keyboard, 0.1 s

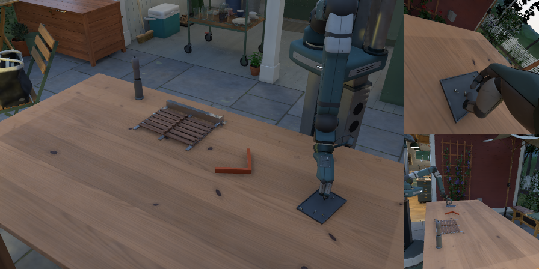R 392 855 924, 6 100 -4, -27 -2 -96, 4, tips 17 33 107, 18 61 108, 6 44 74. Base. Camera 880, -1 55 83, 100 1 0

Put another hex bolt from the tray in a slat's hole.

> d7 f6 s1 q1 x1
